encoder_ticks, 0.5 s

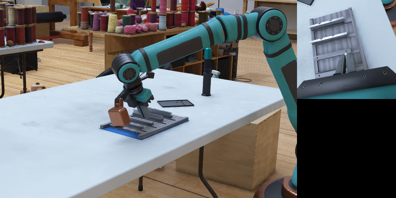R joints -49 23 87 -17 94 -35, 581 503 58, -5 -51 -86, -100 7 1, 6. Base. Camera -409 1958 572, 54 -80 -25, -83 -56 2
1486,2315,3042,1852,3115,1655,6,0,0,2048

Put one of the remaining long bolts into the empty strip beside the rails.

1487,2314,3048,1851,3108,1651,0,0,0,2048
